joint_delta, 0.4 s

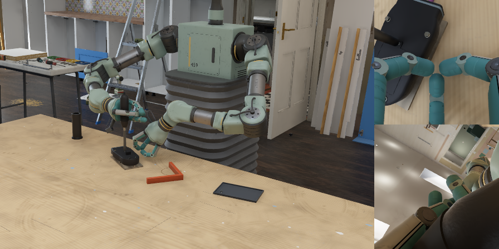R joints 56 43 -78 98 -23 34 -22, 493 -4 200, 11 99 -3, -99 12 2, 25, tips 0 27 134, 15 14 156, -13 5 152. L joints 51 28 -78 111 -143 62 -92, 433 -53 38, 17 -64 -75, -90 -40 14, 8, tips 0 12 133, 10 -6 133, -10 -6 133. Torso joints 356. Base. Camera 1760 1157 689, -77 -57 -29, -60 80 3

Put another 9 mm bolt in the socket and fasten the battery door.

R483507516513497500475504t506508493i496493498m496500502 L500500500500500500500499t500500500i500500500m500500500 B500500500
